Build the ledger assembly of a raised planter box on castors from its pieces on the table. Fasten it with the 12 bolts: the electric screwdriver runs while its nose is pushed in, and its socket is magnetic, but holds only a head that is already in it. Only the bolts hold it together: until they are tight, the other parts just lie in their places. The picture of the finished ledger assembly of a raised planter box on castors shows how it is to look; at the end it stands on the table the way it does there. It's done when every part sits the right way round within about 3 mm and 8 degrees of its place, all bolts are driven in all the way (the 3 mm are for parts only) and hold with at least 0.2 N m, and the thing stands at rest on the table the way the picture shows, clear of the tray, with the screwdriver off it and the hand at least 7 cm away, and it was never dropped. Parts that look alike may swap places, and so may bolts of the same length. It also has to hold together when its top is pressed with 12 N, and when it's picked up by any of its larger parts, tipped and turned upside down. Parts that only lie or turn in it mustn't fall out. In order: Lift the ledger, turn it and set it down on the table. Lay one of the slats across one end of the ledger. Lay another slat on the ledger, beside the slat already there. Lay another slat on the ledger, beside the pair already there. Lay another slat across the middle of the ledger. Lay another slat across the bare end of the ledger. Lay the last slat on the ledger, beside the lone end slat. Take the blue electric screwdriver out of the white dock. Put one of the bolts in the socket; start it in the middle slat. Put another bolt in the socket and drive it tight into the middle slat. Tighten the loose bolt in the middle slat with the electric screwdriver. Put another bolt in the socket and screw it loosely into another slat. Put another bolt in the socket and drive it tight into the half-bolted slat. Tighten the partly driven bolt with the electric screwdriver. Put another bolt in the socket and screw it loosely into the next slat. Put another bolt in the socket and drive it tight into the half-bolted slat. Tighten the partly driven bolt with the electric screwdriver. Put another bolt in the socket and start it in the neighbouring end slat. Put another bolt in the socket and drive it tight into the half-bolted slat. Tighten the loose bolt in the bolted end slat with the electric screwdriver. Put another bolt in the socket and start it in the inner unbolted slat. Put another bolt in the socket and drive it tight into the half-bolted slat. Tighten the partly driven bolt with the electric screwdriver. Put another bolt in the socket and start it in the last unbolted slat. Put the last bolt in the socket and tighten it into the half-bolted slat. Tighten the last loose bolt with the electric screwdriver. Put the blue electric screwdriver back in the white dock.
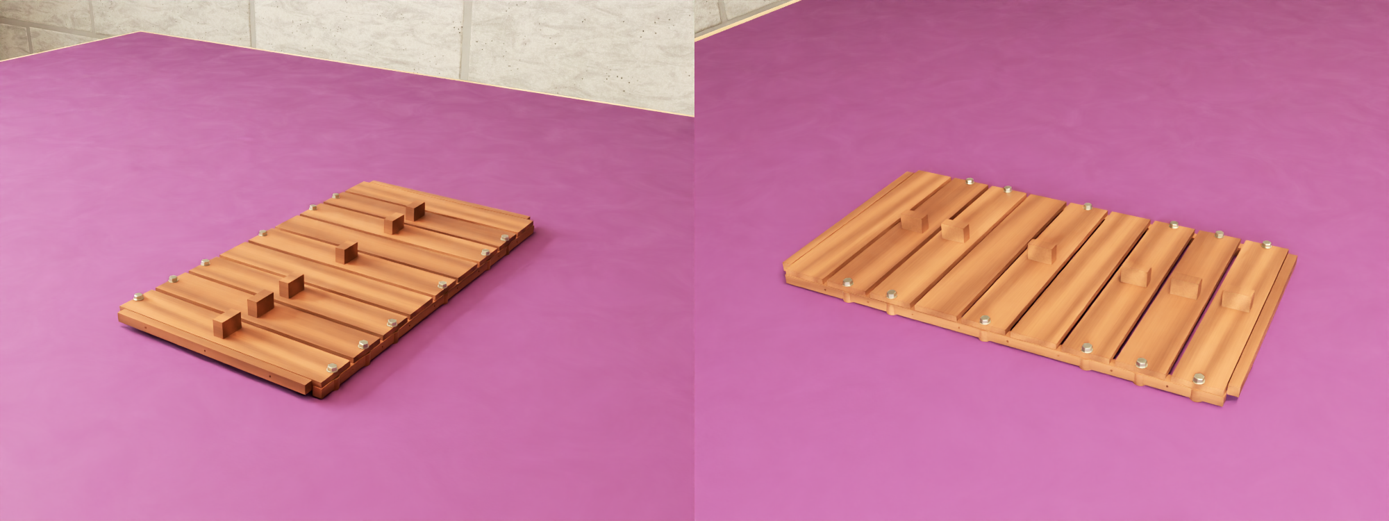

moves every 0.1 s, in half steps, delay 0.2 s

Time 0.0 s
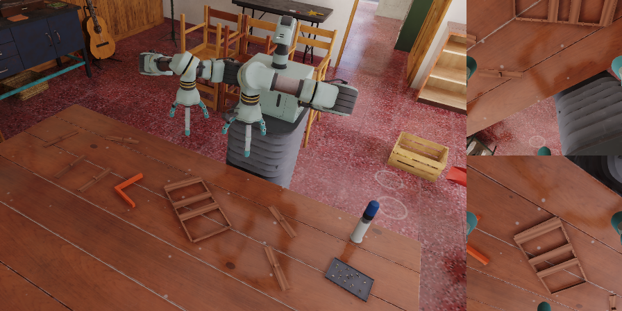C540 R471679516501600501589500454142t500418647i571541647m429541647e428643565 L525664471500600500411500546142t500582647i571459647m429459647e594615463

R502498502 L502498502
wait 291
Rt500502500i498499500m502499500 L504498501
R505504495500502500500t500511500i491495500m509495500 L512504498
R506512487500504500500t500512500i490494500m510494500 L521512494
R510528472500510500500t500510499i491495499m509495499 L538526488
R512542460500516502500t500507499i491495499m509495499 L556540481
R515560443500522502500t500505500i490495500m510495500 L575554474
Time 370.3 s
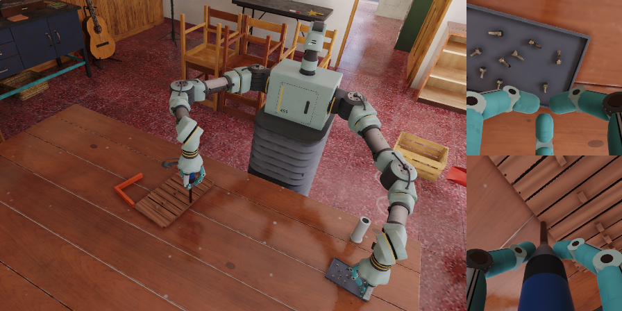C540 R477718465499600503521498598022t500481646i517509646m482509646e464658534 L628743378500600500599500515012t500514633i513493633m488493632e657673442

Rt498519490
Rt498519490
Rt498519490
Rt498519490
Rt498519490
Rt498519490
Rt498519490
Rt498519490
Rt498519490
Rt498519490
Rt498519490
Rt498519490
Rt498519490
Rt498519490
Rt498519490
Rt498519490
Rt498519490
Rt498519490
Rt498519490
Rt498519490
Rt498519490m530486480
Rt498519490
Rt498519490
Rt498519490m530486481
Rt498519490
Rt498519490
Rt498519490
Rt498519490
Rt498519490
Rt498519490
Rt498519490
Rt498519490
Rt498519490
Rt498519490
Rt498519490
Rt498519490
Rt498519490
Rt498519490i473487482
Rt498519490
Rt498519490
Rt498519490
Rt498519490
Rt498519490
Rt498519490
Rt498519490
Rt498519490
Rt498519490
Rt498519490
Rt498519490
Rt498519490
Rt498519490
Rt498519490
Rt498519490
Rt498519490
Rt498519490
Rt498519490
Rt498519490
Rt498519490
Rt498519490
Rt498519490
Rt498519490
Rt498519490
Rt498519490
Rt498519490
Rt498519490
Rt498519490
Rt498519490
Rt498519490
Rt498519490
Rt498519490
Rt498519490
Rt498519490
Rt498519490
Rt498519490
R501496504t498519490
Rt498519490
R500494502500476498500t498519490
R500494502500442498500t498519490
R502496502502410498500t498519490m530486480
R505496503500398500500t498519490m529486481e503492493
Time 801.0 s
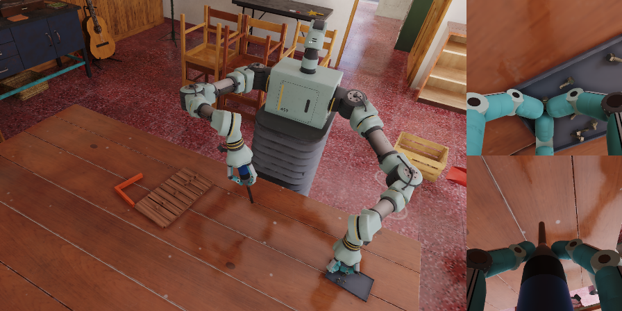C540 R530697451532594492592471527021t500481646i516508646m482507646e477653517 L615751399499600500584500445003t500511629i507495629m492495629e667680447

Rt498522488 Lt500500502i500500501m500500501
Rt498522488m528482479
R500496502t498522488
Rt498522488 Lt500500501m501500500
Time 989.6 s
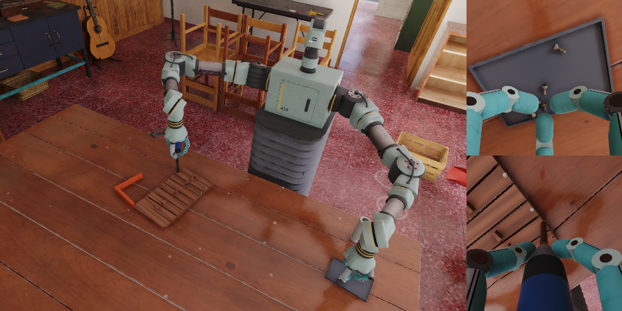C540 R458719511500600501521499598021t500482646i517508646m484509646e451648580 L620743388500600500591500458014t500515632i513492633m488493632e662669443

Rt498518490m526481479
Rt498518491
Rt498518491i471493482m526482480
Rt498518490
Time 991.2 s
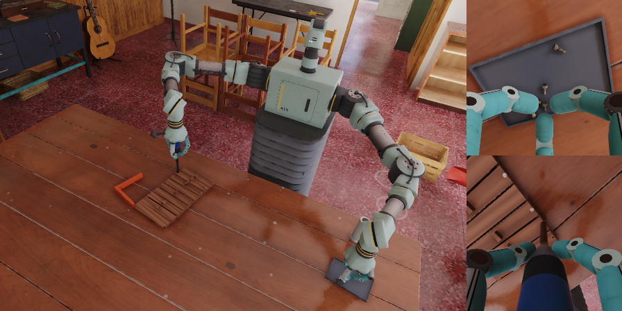C540 R458719511499600501521499598021t500482646i517508646m483508646e451648580 L620743388500600500591500458014t500515632i513492633m488493632e662669443

Rt499518490m526481479
Rt499518490
Rt499518490m526482480
Rt499518490
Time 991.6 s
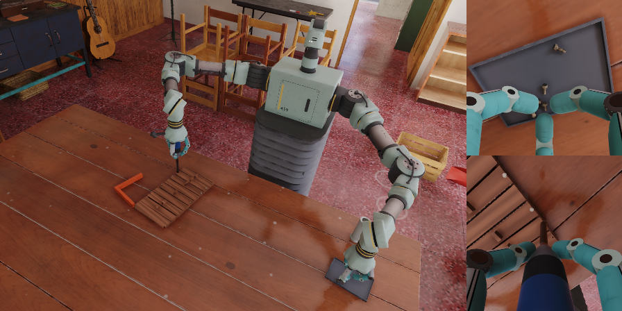C540 R458719511499600501521499598021t500482646i516509646m483508646e451648580 L620743388500600500591500458014t500515632i513492633m488493632e662669443

Rt499518490
Rt499518490
Rt499518490
Rt499518490
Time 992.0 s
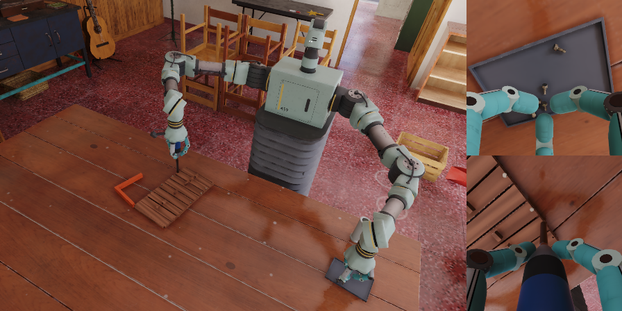C540 R458719511499600501521499598021t500482646i516509646m483508646e451648580 L620743388500600500591500458014t500515632i513492633m488493632e662669443

Rt499518490
Rt498518491
Rt498518491
Rt498518490
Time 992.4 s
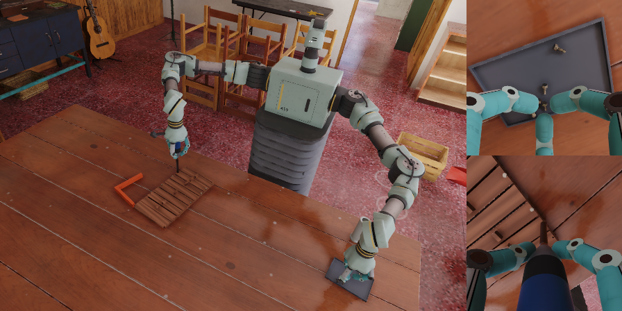C540 R458719511499600501521499598021t500482646i516509646m483508646e451648580 L620743388500600500591500458014t500515632i513492633m488493632e662669443

Rt498518490
Rt498518491
Rt498518491
Rt498518490
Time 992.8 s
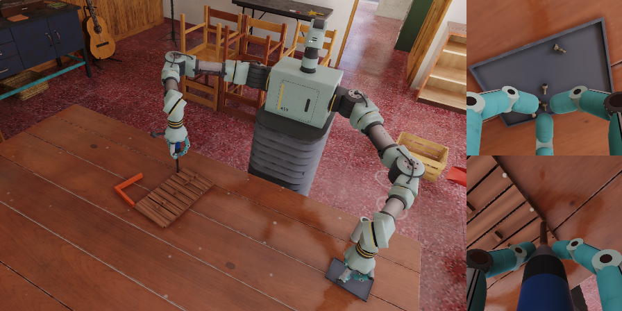C540 R458719511499600501521499598021t500482646i516509646m483508646e451648580 L620743388500600500591500458014t500515632i513492633m488493632e662669443

Rt498518490
Rt498518491
Rt498518491
Rt498518491
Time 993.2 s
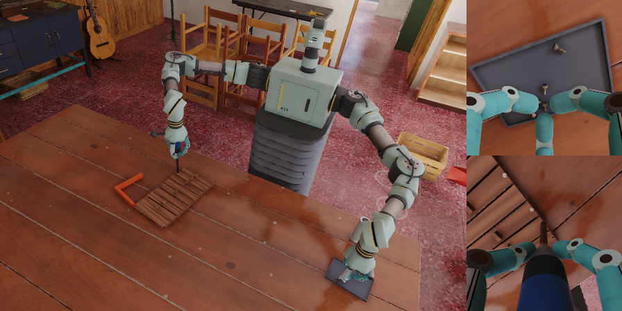C540 R458719511499600501521499598021t500482646i516509646m483508646e451648580 L620743388500600500591500458014t500515632i513492633m488493632e662669443

Rt498518490
Rt498518490
Rt498518491
Rt498518491
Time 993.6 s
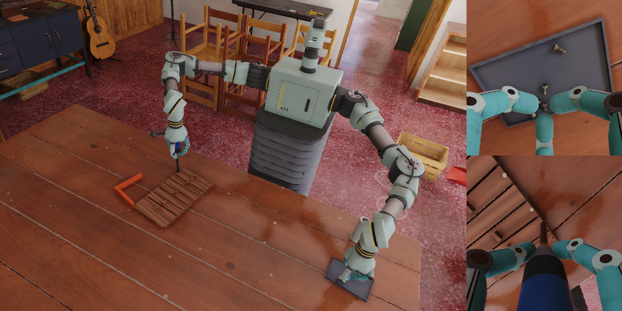C540 R458719511499600501521499598021t500482646i516509646m483508646e451648580 L620743388500600500591500458014t500515632i513492633m488493632e662669443

Rt498518491
Rt498518490
Rt498518490i471493483
Rt498518490
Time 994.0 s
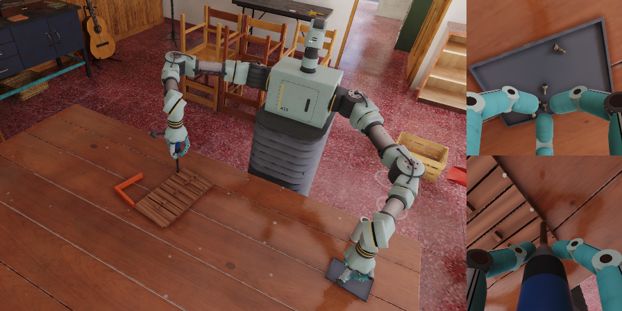C540 R458719511499600501521499598021t500482646i516509646m483508646e451648580 L620743388500600500591500458014t500515632i513492633m488493632e662669443

Rt498518491
Rt498518490
Rt498518490
Rt498518490
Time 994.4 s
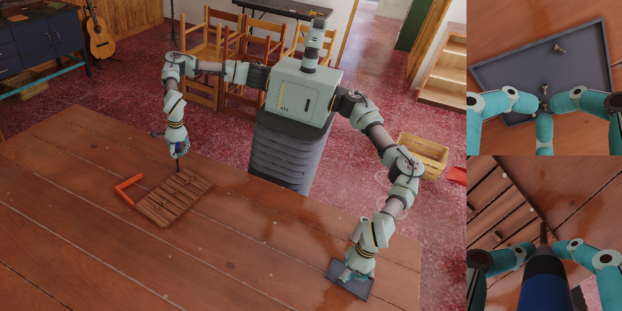C540 R458719511499600501521499598021t500482646i516509646m483508646e451648580 L620743388500600500591500458014t500515632i513492633m488493632e662669443

Rt498518490
Rt498518490
Rt498518490
Rt498518490
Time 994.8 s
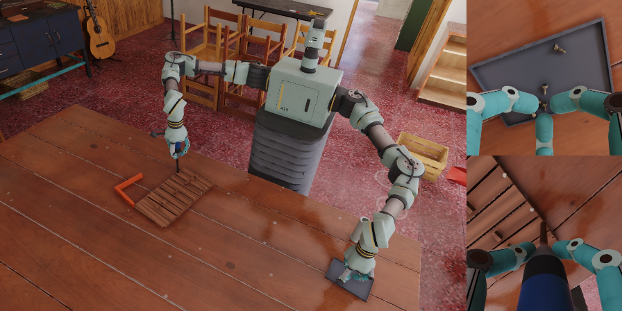C540 R458719511499600501521499598021t500482646i516509646m483508646e451648580 L620743388500600500591500458014t500515632i513492633m488493632e662669443

Rt498518490
Rt498518490
Rt498518490
Rt498518490
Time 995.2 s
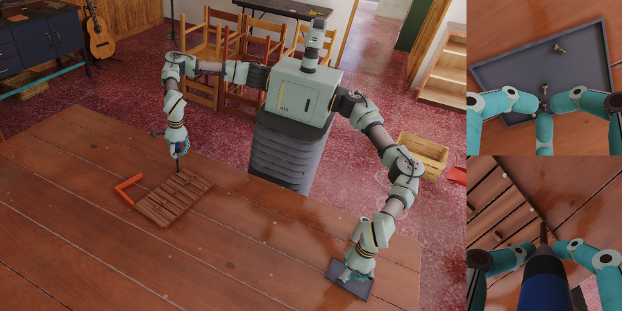C540 R458719511499600501521499598021t500482646i516509646m483508646e451648580 L620743388500600500591500458014t500515632i513492633m488493632e662669443

Rt498518490
R502500500502500502500t498518490
R506500497505500503500t498518490e502490477
R511500494508500509500t498518490
R518500489511500516500t498518491
R526500486516500524500t498518491
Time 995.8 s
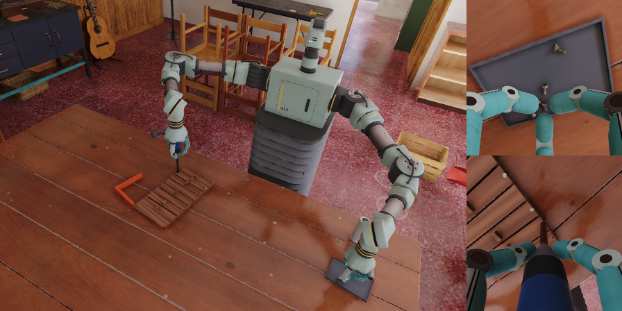C540 R458720510499600502521499598021t500482646i516509646m483508646e451648579 L620743388500600500591500458014t500515632i513492633m488493632e662669443

R531502481521500529500t498518490
R535506478524500533500t498518491
R539510475526500534500t498518490
R537512478524500535500t498518490i472492483
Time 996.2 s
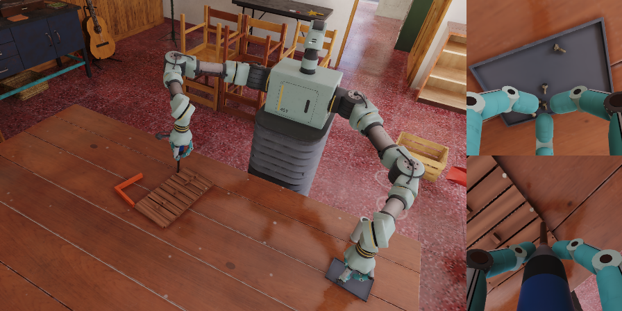C540 R461720508487599510521493597021t500482646i516509646m483508646e452644569 L620743388500600500591500458014t500515632i513492633m488493632e662669443

R533514480521500531500t498518490
R526510486518500523500t498518490m527481479
R519504491513500516500t498518490
R511498494508500509500t498518490
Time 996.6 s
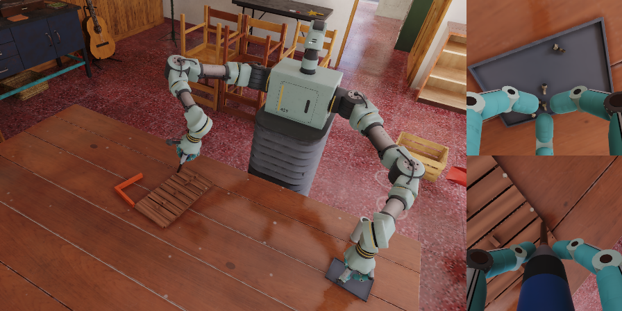C540 R467721504468592523523484596021t500482646i516509646m483508646e457641551 L620743388500600500591500458014t500515632i513492633m488493632e662669443

R508490499t498518490
R506484499t498519490m526482480
R506482499t498518490m526483480
R504484499t498518490
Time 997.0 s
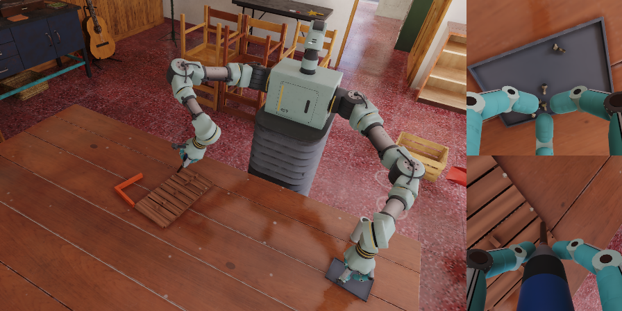C540 R469722503461588529525480595021t500481646i516509646m483507646e461640542 L620743388500600500591500458014t500515632i513492633m488493632e663669443

Rt498518490m527483480
Rt498518490m527483479
Rt498518490
Rt498518490i473491483m527483480
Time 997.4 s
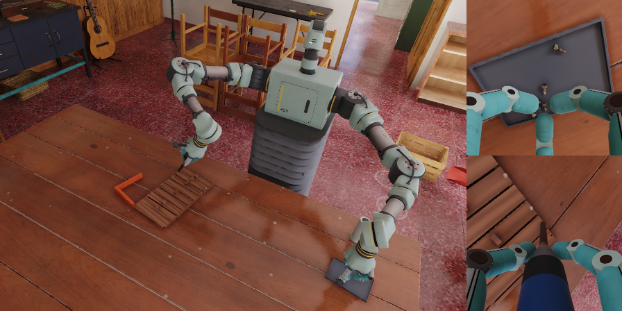C540 R470720503461588529525480595021t500482646i516509646m483508646e461639542 L620743388500600500591500458014t500515632i513492633m488493632e663669443

Rt498518490
Rt498518490
Rt498518490m527483479
Rt498518490
Rt498518490
Rt498518490
Rt498518490
Rt498518490i473490483
Rt498518490
Rt498518491
Rt498518490
Rt498518490
Rt498518490m528484479
Rt498518490
Rt498518491
Rt498518490m527484480
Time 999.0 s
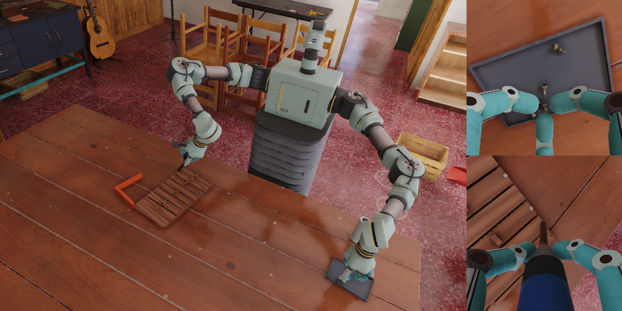C540 R470720503461588529525480595021t500482646i516509646m483508646e461639542 L620743388500600500591500458014t500515632i513492633m488493632e663669443

Rt498518490
Rt498518490
Rt498518490m528484479
Rt498518490
Rt498518491
Rt498518490i473489483m527484480
Rt498518490
Rt498518490m528484479
Rt498518490
Rt498518490
Rt498518490
Rt498518490
Rt498518490
Rt498518490
Rt498518490
Rt498518490
Rt498518490
Rt498518490
Rt498518490
Rt498518490
Rt498518490
Rt498518490
Rt498518490
Rt498518490
Rt498518490
Rt498518490
Rt498518490
Rt498518490
Rt498518490
Rt498518490
Rt498518490
Rt498519490
Rt498519490
Rt498518490
R502490502t498518490
R502482502t498518490i473489482
R506472499498500498500t498519490
R511464494495500495500t498519490
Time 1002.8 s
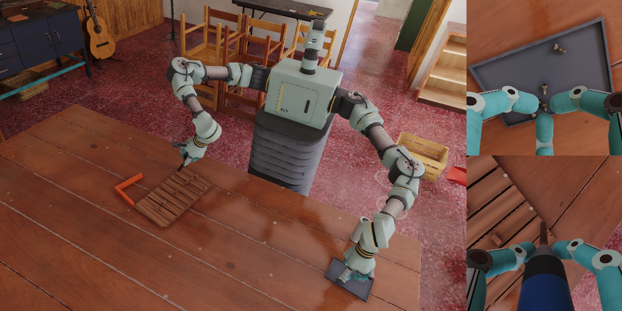C540 R470720503461588529525480595021t500482646i516509646m483508646e461639542 L620743388500600500591500458014t500515632i513492633m488493632e663669443

R522462486492500489500t498518490
R533464478487500482500t498518490
R547472468482500475500t498518490
R557480462476502467500t498519490
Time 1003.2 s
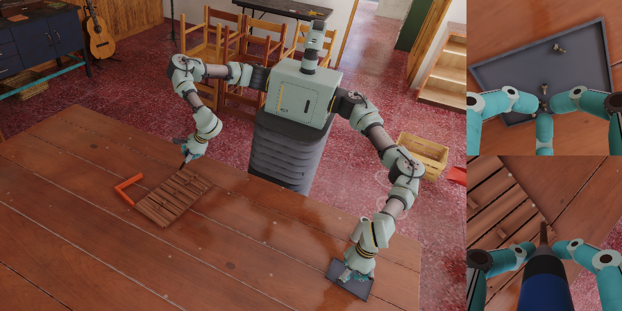C540 R472714501465590526524482595021t500482646i516509646m483508646e461636543 L620743388500600500591500458014t500515632i513492633m488493632e663669443

R564486457474500466500t498519490
R562490457474500464500t498519490
R557498462476500467500t498518490i473488482
R547506468479500473500t498518490
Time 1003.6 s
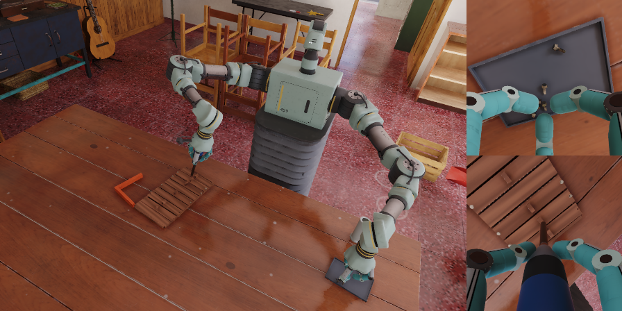C540 R482712494482597514522490597021t500482646i516509646m483508646e460638546 L620743388500600500591500458014t500515632i513492633m488493632e663669443

R535514478485502480500t498519490
R522520486490500487500t498519490
R512520496t498519490
R506516499t498519490
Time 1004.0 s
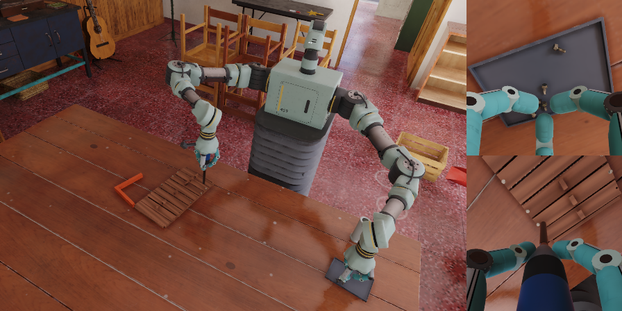C540 R490714487497600503521498598021t500482646i516509646m483508646e458644547 L620743388500600500591500458014t500515632i513492633m488493632e663669443

R502508502t498519490
Rt498519490
Rt498519490
Rt498519490
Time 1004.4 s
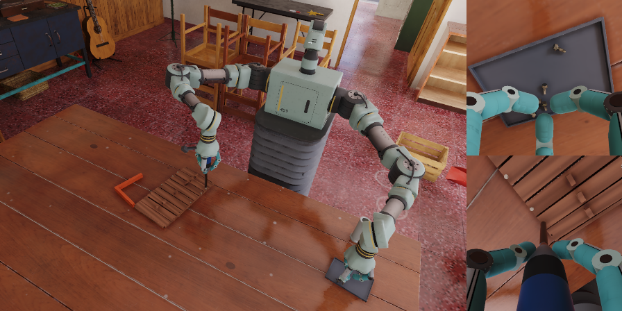C540 R491717487498600501521499598021t500482646i516509646m483508646e458647547 L620743388500600500591500458014t500515632i513492633m488493632e663669443

Rt498519490
R500496502t498519490
Rt498519490
Rt498519490
Rt498519490
Rt498519490
Rt498519490
Rt498519490m529484478
Rt498519490
Rt498519490m528484479
Rt498519490
Rt498519490
Rt498519490m529484479
Rt498519490
Rt498519490
Rt498519490
Rt498519490
Rt498519490
Rt498519490
Rt498519490
Rt498519490
Rt498519490
Rt498519490
Rt498519490
Rt498519490
Rt498519490
Rt498519490
Rt498519490
Rt498519490
Rt498519490
Rt498519490
Rt498519490
Rt498519490
Rt498519490
Rt498519490
Rt498519490
Rt498519490
Rt498519490
Rt498519490
Rt498519490
Rt498519490
Rt498519490
Rt498519490
Rt498519490
Rt498519490
Rt498519490
Rt498519490
Rt498519490
Rt498519490
Rt498519490
Rt498519490
Rt498519490
Rt498519490
Rt498519490
Rt498519490
Rt498519490
Rt498519490
Rt498519490i473487482
Rt498519490
Rt498519490
Rt498519490m529484478
Rt498519490
Rt498519490
Rt498519490
Rt498519490
Rt498519490
Rt498519490
Rt498519490
Rt498519490i473488482
Rt498519490
Rt498519490m529484479
Rt498519490
Rt498519490
Rt498519490
Rt498519490
Rt498519490
Rt498519490
Rt498519490
Rt498519490
Rt498519490
Rt498519490
Rt498519490
Rt498519490
Rt498519490
Rt498519490
Rt498519490
Rt498519490
Rt498519490
Rt498519490
Rt498519490
Rt498519490
Rt498519490m529484478
Rt498519490
R500498502t498519490
R502502502t498519490
R504504501t498519490
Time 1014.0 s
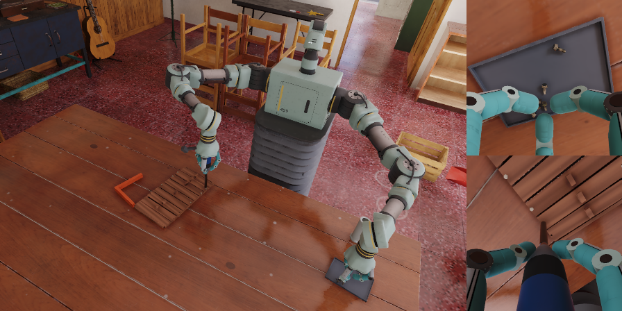C540 R491717487498600501521499598021t500482646i517509646m483508646e458647547 L620743388500600500591500458014t500515632i513492633m488493632e663669443

R504504501t498519490
R502504502t498519490
R500506502t498519490
R500506502t498519490m528484479
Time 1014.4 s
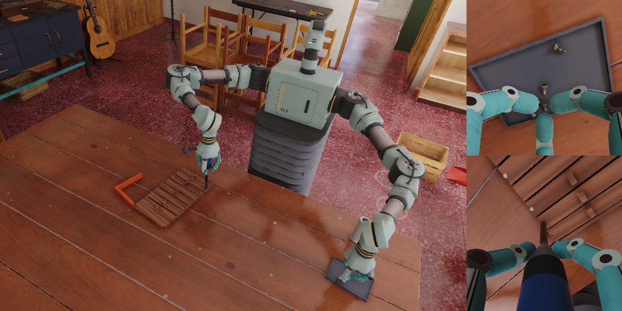C540 R492718487499600501521499598021t500482646i517509646m483508646e458648547 L620743388500600500591500458014t500515632i513492633m488493632e663669443

R500508502t498519490
R500504502t498519490m529484478
Rt498519490
Rt498519490
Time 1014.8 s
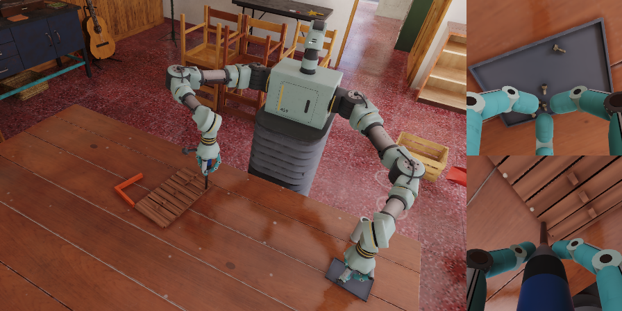C540 R492719487498600501521499598021t500482646i517509646m483508646e458648546 L620743388500600500591500458014t500515632i513492633m488493632e663669443

Rt498518490m528484479
Rt498518490
Rt498519490
Rt498519490m529484478
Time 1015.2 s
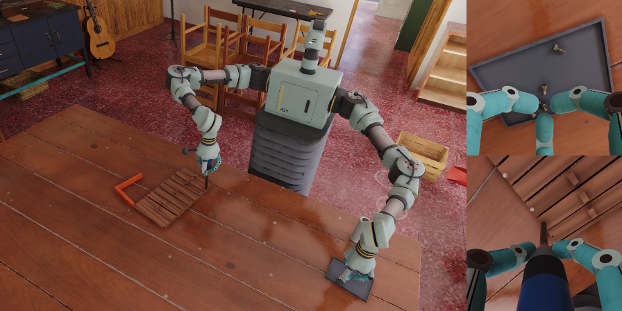C540 R492719487498600501521499598021t500482646i517509646m483508646e458649546 L620743388500600500591500458014t500515632i513492633m488493632e663669443

R498504502t498518490
R498506502t498518490m528484479
Rt498518490
R501506504t498518490
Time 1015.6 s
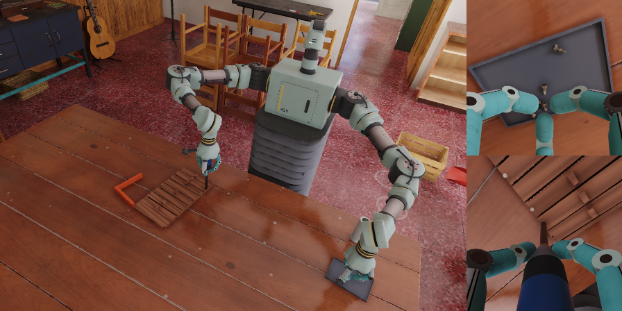C540 R492719487498600501521499598021t500482646i516509646m483508646e458649546 L620743388500600500591500458014t500515632i513492633m488493632e663669443

R501506504t498518491
Rt498518491
Rt498518490m529484478
Rt498518490
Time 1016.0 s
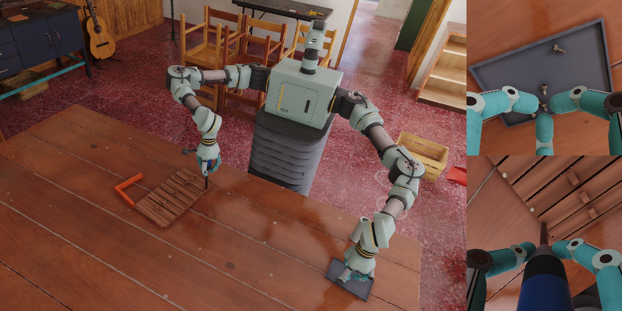C540 R492720487498600501521499598021t500482646i516509646m483508646e458649546 L620743388500600500591500458014t500515632i513492633m488493632e662669443

R498506502t498518490
Rt498518490m528484479
Rt498518490
R501506504t498518490
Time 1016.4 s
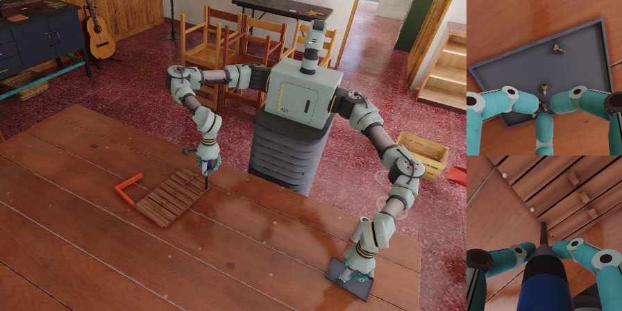C540 R492720487498600501521499598021t500482646i516509646m483508646e458649546 L620743388500600500591500458014t500515632i513492633m488493632e662669443

Rt498518490
Rt498518490
R498506502t498518490
Rt498518490
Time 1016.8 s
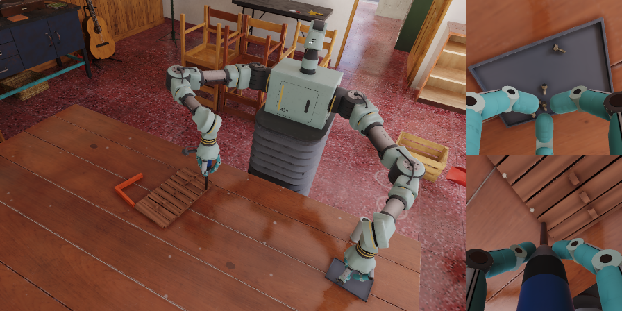C540 R492720487498600501521499598021t500482646i516509646m483508646e458649546 L620743388500600500591500458014t500515632i513492633m488493632e662669443

R500506502t498518491
R501506504t498518490
Rt498518490
R499506504t498518490m529482477
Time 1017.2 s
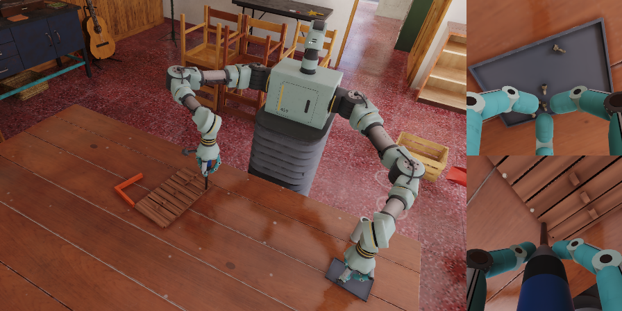C540 R492720486499600501521499598021t500482646i516509646m483508646e458649546 L620743388500600500591500458014t500515632i513492633m488493632e662669443

Rt498518491i471491483m528480477
Rt498518490m527482479
Rt498518490m526483480
Rt498518490
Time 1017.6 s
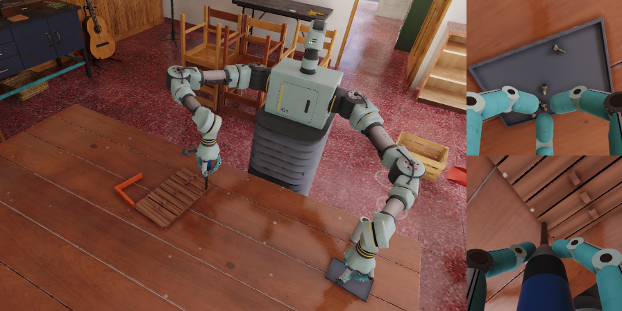C540 R492720486499600501521499598021t500482646i517508646m484509646e458649546 L620743388500600500591500458014t500515632i513492633m488493632e662669443

R499502504t498518490m527482479
R501498504t498518490
R501494504t498518490
Rt498518490
